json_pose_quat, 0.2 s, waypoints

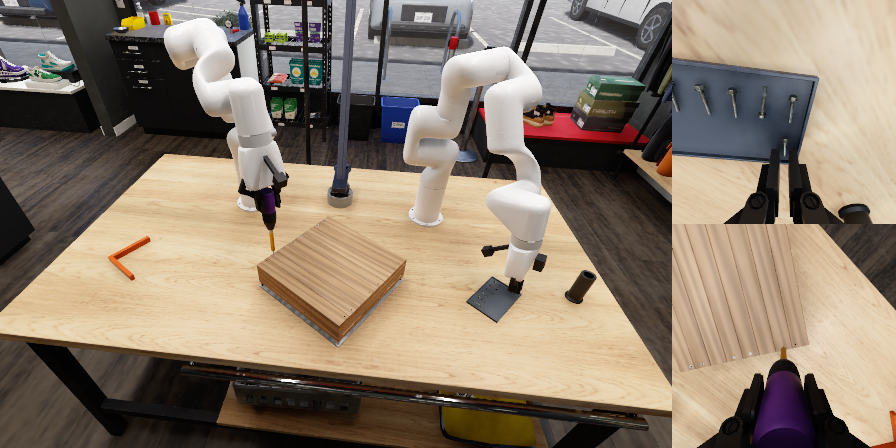R 431 -151 287, 14 13 -98, 68 -73 1, 36. L 404 553 43, 9 14 -99, -83 56 0, 8. Camera 1147 87 807, -78 -7 -63, -11 99 3
{"right": {"position": [0.431, -0.151, 0.287], "rotation": [0.032, -0.926, -0.367, -0.089], "gripper": 0.036}, "left": {"position": [0.404, 0.553, 0.043], "rotation": [0.074, -0.465, 0.881, 0.040], "gripper": 0.008}}

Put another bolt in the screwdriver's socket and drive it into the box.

{"right": {"position": [0.430, -0.151, 0.283], "rotation": [0.031, -0.926, -0.367, -0.088], "gripper": 0.000}, "left": {"gripper": 0.009}}
